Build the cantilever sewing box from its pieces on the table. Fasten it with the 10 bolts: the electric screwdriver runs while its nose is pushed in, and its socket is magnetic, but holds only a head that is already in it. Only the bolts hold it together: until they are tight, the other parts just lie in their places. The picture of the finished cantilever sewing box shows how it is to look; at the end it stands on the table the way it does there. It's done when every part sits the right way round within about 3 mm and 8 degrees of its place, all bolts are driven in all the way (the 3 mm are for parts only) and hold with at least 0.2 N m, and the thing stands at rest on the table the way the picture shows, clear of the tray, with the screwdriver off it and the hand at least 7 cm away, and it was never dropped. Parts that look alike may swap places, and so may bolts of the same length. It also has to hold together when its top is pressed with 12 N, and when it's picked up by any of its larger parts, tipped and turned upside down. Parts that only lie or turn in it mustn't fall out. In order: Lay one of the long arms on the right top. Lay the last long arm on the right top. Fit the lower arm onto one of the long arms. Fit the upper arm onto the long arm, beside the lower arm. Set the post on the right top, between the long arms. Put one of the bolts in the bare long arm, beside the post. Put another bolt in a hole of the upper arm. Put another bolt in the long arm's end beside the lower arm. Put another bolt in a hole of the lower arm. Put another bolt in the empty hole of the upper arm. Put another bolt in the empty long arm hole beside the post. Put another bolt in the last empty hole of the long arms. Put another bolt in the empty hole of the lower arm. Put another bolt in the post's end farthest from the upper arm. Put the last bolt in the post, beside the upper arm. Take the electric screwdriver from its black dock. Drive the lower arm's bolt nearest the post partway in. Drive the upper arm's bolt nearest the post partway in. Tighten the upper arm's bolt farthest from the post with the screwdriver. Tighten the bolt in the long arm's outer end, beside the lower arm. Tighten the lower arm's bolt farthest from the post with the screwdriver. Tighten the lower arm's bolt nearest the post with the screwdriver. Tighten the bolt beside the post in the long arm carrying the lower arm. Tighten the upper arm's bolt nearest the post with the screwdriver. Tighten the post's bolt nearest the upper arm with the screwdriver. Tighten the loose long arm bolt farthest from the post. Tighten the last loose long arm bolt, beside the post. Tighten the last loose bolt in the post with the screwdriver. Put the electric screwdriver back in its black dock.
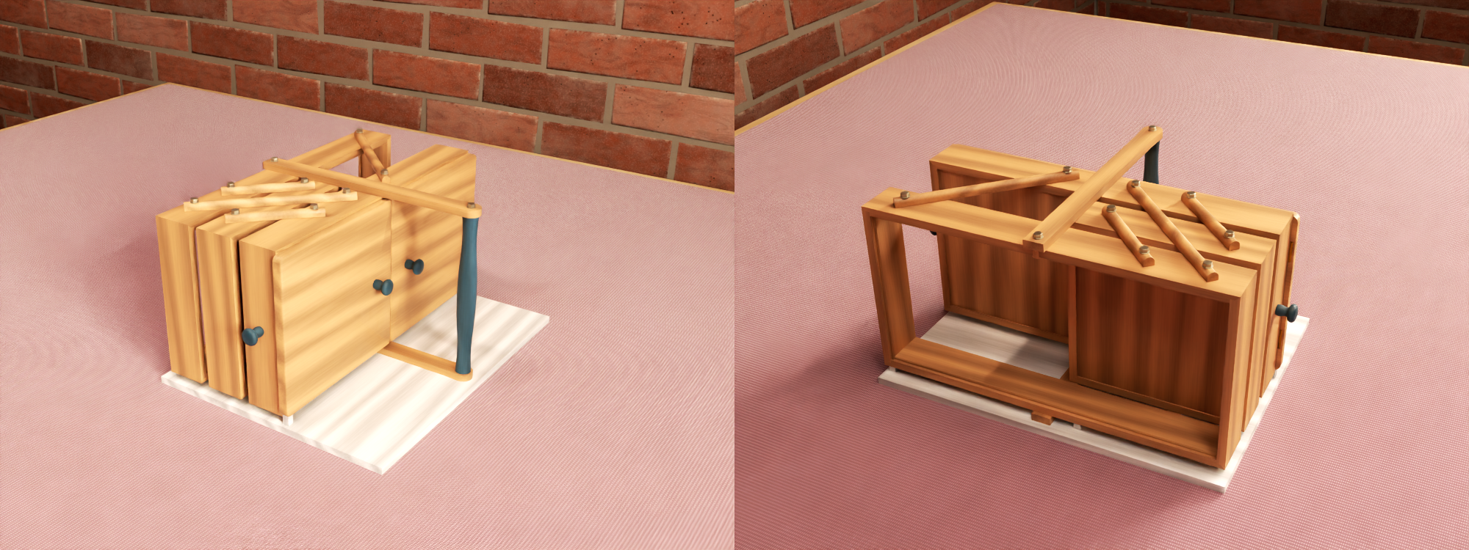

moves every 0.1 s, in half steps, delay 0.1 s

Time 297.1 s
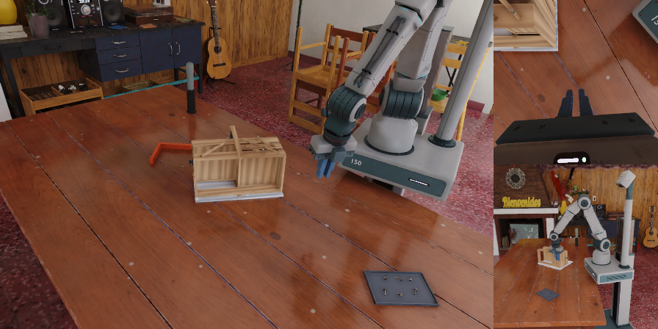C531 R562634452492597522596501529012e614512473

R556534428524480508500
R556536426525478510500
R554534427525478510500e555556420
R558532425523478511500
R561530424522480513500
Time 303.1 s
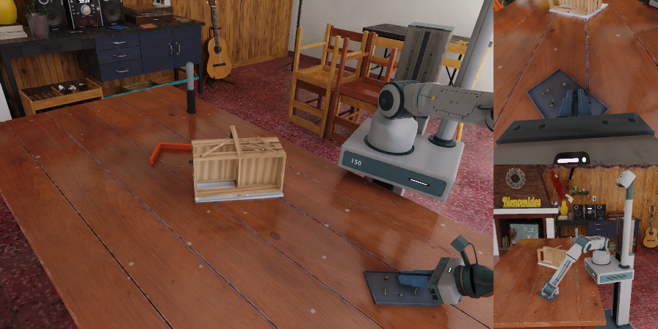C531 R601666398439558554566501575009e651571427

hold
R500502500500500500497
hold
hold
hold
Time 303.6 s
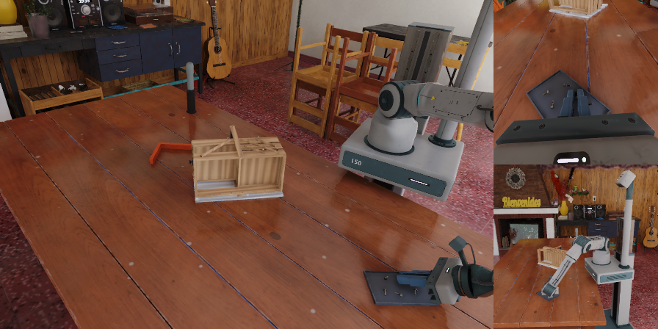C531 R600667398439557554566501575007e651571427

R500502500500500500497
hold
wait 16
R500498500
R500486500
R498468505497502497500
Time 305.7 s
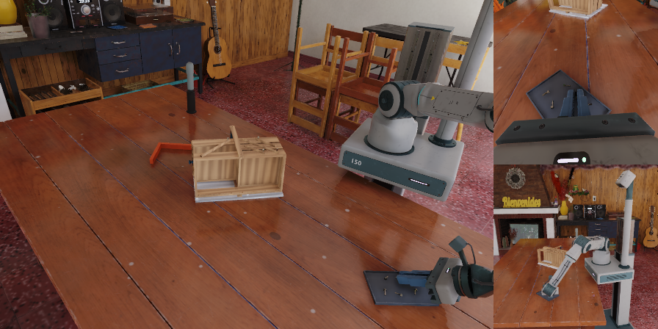C531 R600666398439557554566501575006e651570427

R488452519490508491500
R473446536486514484500
R454454555482518481500e459402532
R442464568480518480500
R435468573478518481500
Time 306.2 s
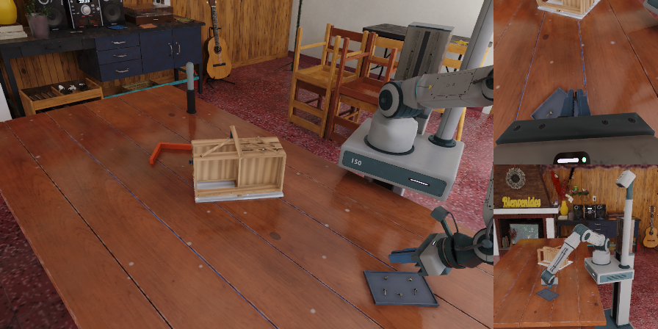C531 R592655408453571552574501567006e643549434

R431466573479518482500
R431466573477520483500
R433466572477520483500
R435464571477518485500
R435464571477518485500e442436568
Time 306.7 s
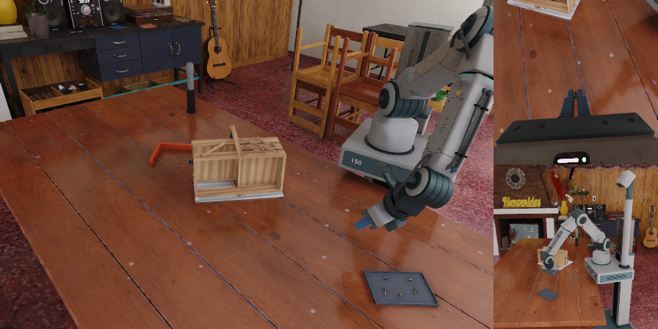C531 R575646426472586542584501554006e626529448

R436464575475518486500
R433466578475520486500
R430466575474518488500
R428466570475518490500
R431464566475518490500
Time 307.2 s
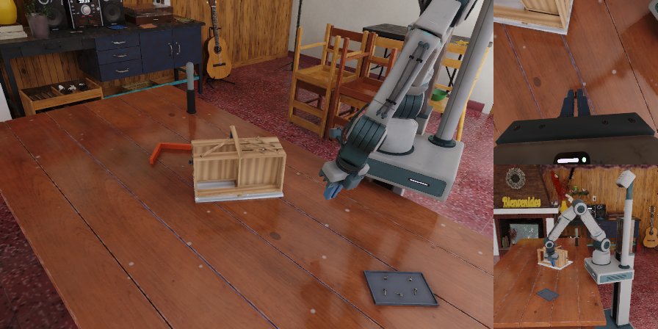C531 R558637445488596525592501539006e611515467

R431464568473518491500
R432466570473518491500
R431466573473520491500
R430464569474520493500
R427464568473518495500
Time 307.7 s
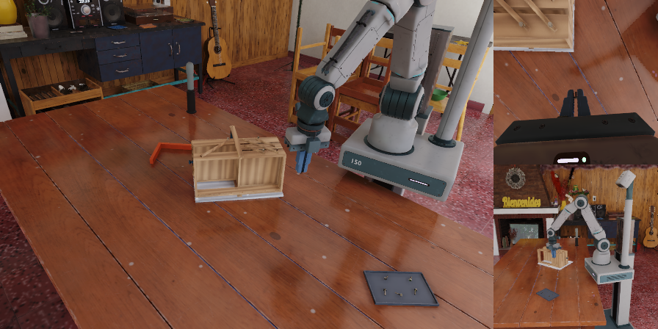C531 R540628463499600502597501523006e600509486

R427466568473518495500
R423468569471518496500
R424470571471518498500e461506538
R425476573471518498500
R426486570471520498500
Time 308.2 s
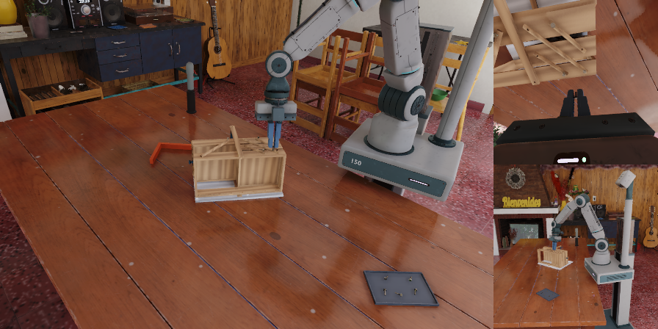C531 R521620480500597478600501507006e590510498

R425498568472520500500
R432508564473518502500
R447518552477514502500
R473528529485510501500
R490530508492506501500
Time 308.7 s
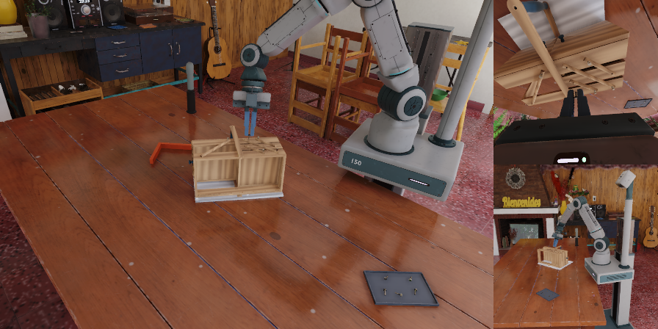C531 R506623495496591458600501493006e577515507

R501518497
R502506499500500500500
hold
hold
hold
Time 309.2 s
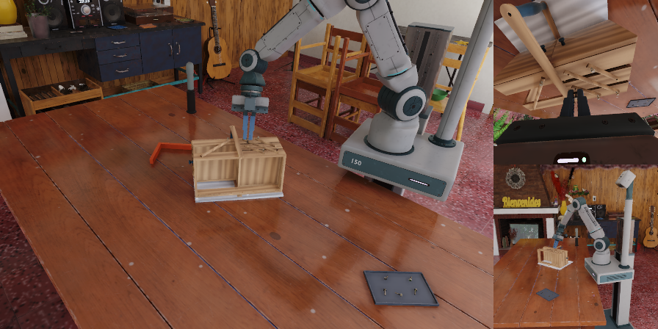C531 R506625494496590457600501492006e575516507

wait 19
R500506500
R499510498
R497512499
R497510499
R500508500
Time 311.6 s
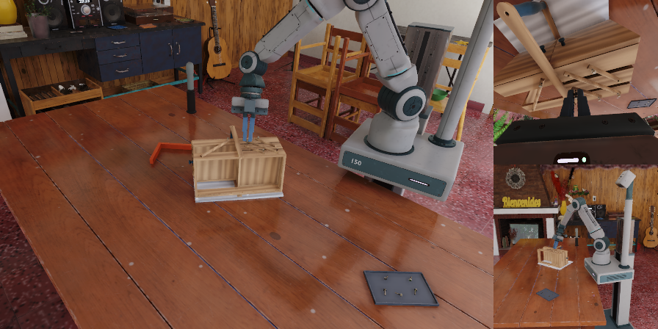C531 R506627494496590457600501492006e574517507

hold
hold
R500506500
hold
hold
hold
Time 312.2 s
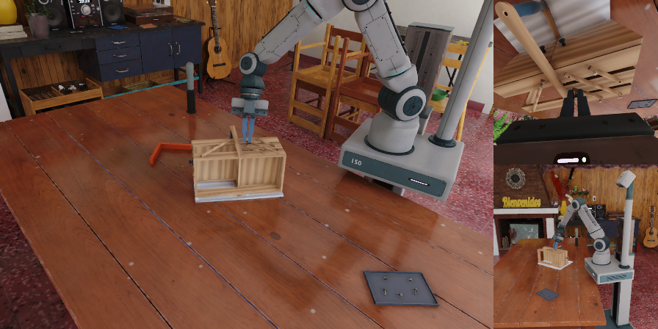C531 R506627494495590457600501492006e574517507

hold
hold
hold
hold
hold
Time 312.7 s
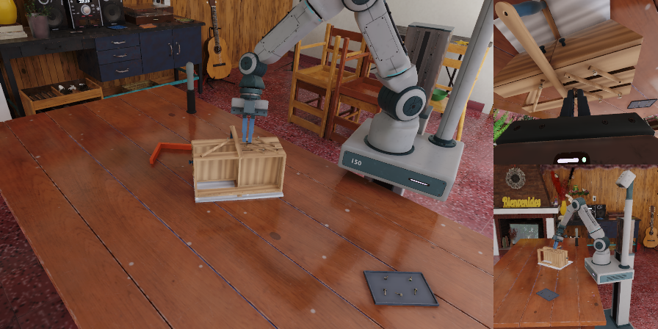C531 R506627494495590457600501492006e574517507

hold
hold
hold
R503504501
hold
R503502501
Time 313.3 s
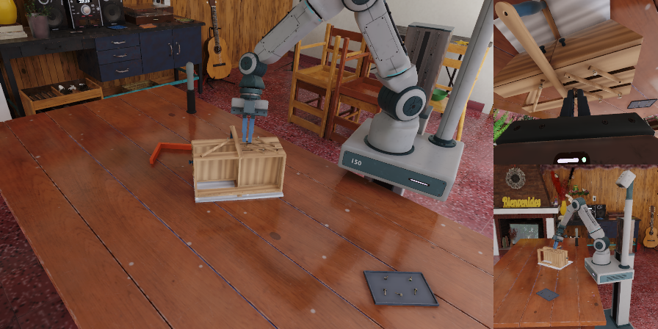C531 R506627494495590457600501492006e574517507

hold
R501498502
hold
R501500502
R500502500
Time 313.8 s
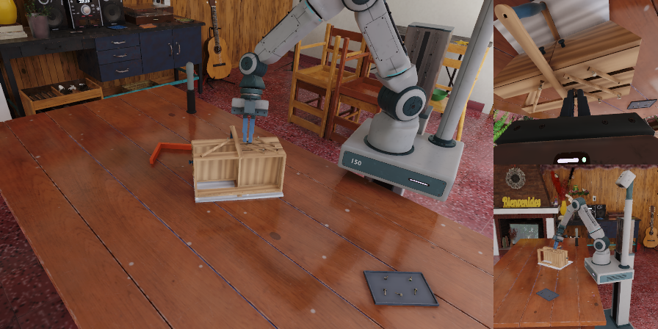C531 R506628495496590457600501492006e574517507

hold
hold
hold
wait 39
R500504500
R500506500
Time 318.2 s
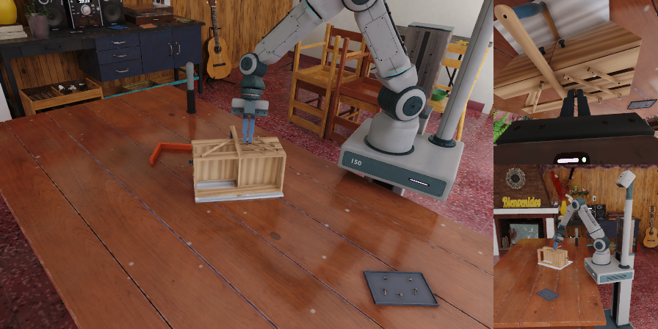C531 R506628495496590457600501492006e574517507

R502506499
R502504499500500500505
hold
hold
hold
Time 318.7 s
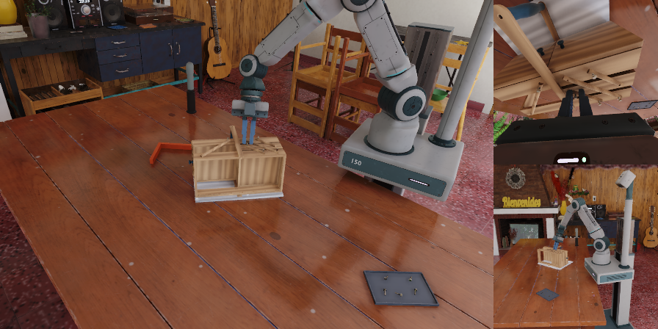C531 R507629494496590457600501492011e573518507

R500494500
R500482500
R505468496503498501500
R519460482511492500500
R535464463519486499500
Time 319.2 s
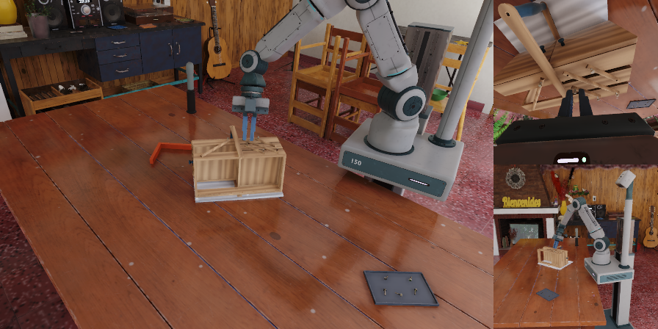C531 R508624493496591460600502494011e578515506

R553480442525482497500
R565496429527480498500
R569506421528480500500
R571512420527480503500
R571520422527480503500
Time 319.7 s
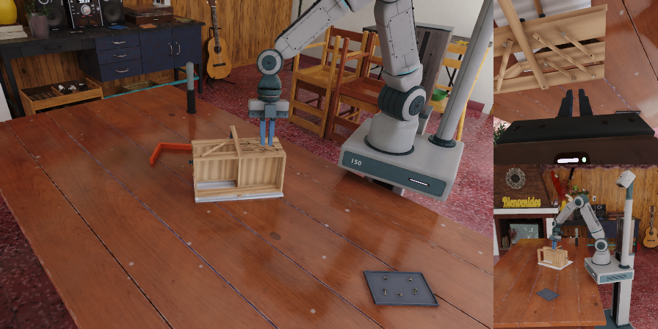C531 R524622476501598481599501511011e591510496

R571526422527480503500e542498446
R570530423525482505500
R568534426525482505500
R566534426525480505500
R566534426525480505500
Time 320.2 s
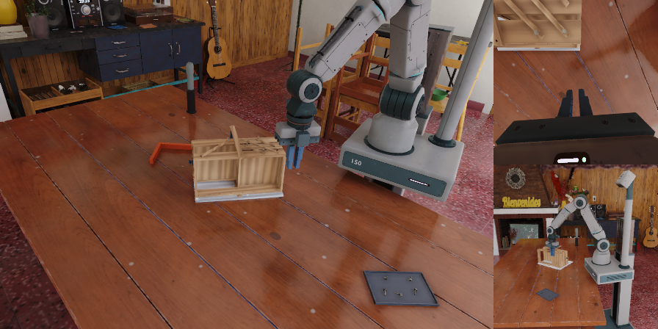C531 R541630457498600504596501528011e600511482

R566534426524480508500
R567532428525482510500
R565528427525482510500e552530423
R562526426523480511500
R562526426524480512500
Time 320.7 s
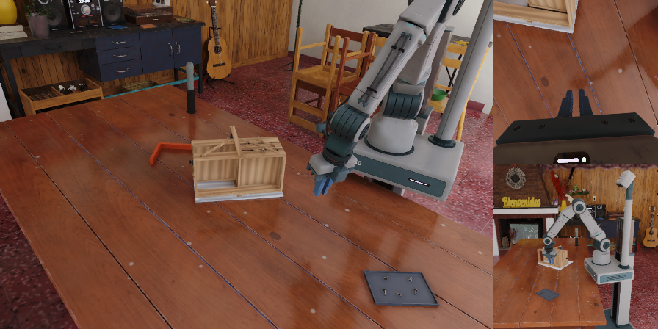C531 R558638438487596524590501544011e612518463

R563528428524482512500
R562530426522482513500
R561530424522480513500
R561532424523480515500
R561532424521480516500e566570437
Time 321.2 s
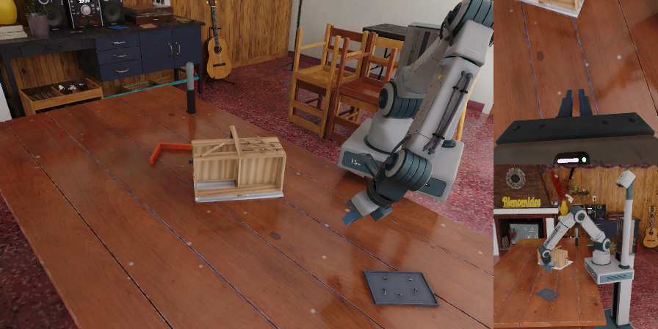C531 R574645419471587540581501559011e626531446

R561532424519482516500
R561530424519482516500
R563530423520480518500
R562528421520480518500
R561528424518480519500
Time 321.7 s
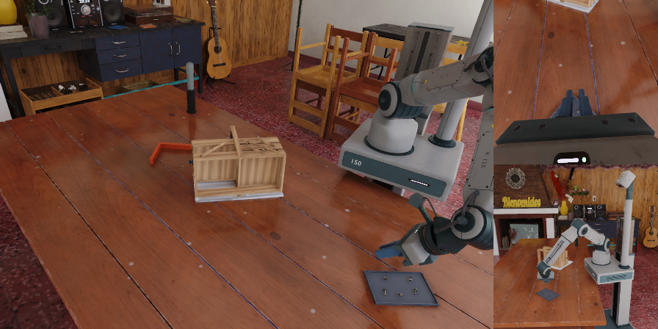C531 R590653399451573547570501572011e642551433

R557526423518482519500
R558526425516482520500
R550526432513484517500
R533524456509488512500
R515518477
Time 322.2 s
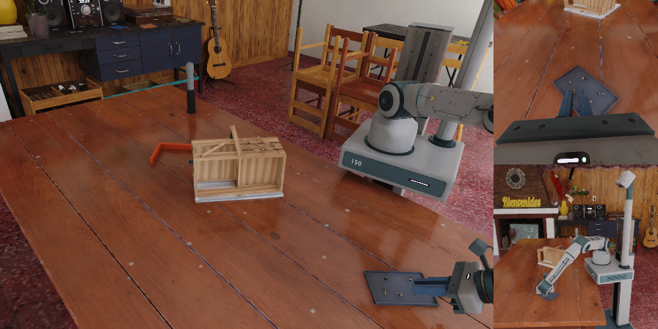C531 R603659382434558548559501581011e651575426

R505510492501498502500
hold
hold
hold
hold
hold
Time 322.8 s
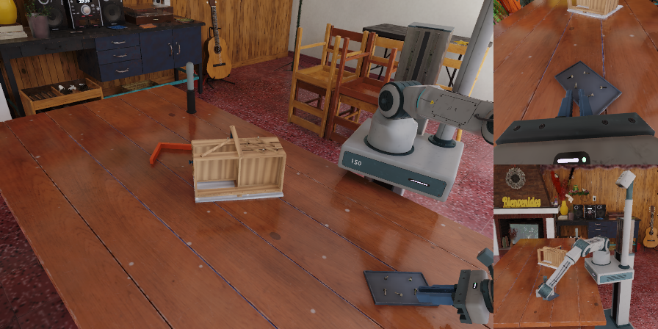C531 R604661381433558547558501581011e651577425

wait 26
R495502504
R489508511500502500500
R480514516500504500500
R473520519500506500500
R472520517e494510496
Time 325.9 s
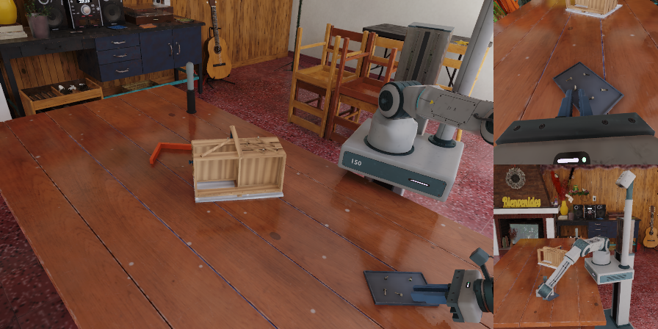C531 R600663384434558549560501580011e649577425

R480518514500504500500
R488512509
R492508507
R494506507
R496506506
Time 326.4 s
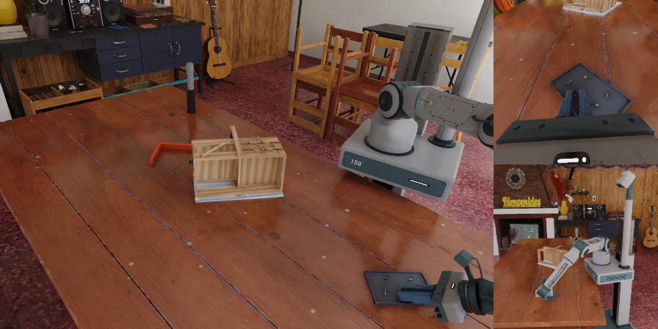C531 R597667386435558550562501579011e649578425

R495504504
hold
hold
R500504500500500500497
R500504500500500500497
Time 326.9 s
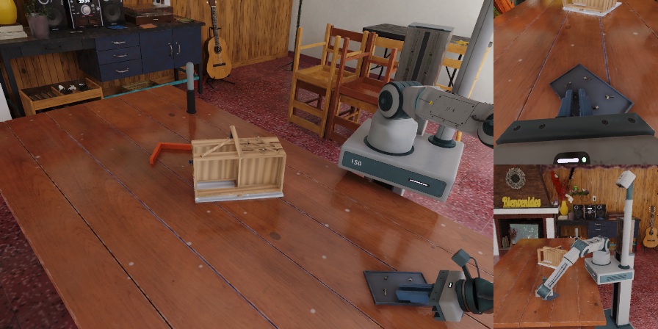C531 R596667387435557550562501579007e649578425

R499504498499500498497
hold
hold
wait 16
R500502500
R500492500
